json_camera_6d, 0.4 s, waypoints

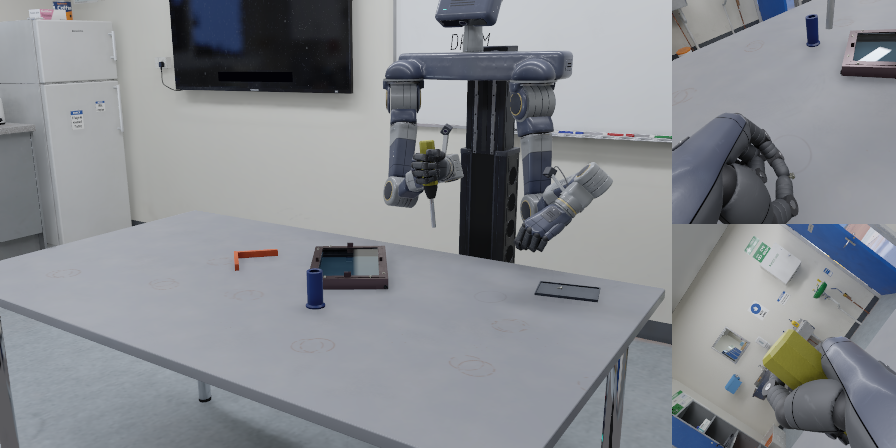R 242 -147 1639, 23 9 -97, -97 -1 -23, 0, tips 37 65 102, 20 35 71, 6 33 71, -9 29 68, -21 29 65. L 469 67 1729, -24 80 55, 82 -14 55, 0, tips 17 -39 106, 19 -52 108, 7 -45 63, -10 -43 56, -22 -42 51. Base. Camera 602, -2 -97 -24
{"right": {"position": [0.242, -0.147, 1.639], "rotation": [0.030, -0.996, -0.087, -0.973, -0.009, -0.231], "gripper": 0.000, "thumb": [0.037, 0.065, 0.102], "index": [0.020, 0.035, 0.071], "middle": [0.006, 0.033, 0.071], "ring": [-0.009, 0.029, 0.068], "little": [-0.021, 0.029, 0.065]}, "left": {"position": [0.469, 0.067, 1.729], "rotation": [-0.517, -0.588, 0.622, 0.821, -0.136, 0.554], "gripper": 0.000, "thumb": [0.017, -0.039, 0.106], "index": [0.019, -0.052, 0.108], "middle": [0.007, -0.045, 0.063], "ring": [-0.010, -0.043, 0.056], "little": [-0.022, -0.042, 0.051]}, "base": [0.000, 0.000, 0.000]}

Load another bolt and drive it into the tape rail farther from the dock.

{"right": {"position": [0.242, -0.148, 1.639], "rotation": [0.032, -0.995, -0.093, -0.973, -0.010, -0.232], "gripper": 0.000, "thumb": [0.034, 0.072, 0.098], "index": [0.022, 0.045, 0.054], "middle": [0.005, 0.045, 0.056], "ring": [-0.010, 0.043, 0.052], "little": [-0.023, 0.040, 0.046]}, "left": {"position": [0.386, 0.059, 1.729], "rotation": [-0.335, -0.905, 0.263, 0.801, -0.126, 0.585], "gripper": 0.000, "thumb": [0.019, -0.044, 0.104], "index": [0.019, -0.048, 0.106], "middle": [0.007, -0.045, 0.063], "ring": [-0.010, -0.043, 0.056], "little": [-0.021, -0.042, 0.051]}, "base": [0.000, 0.000, 0.000]}
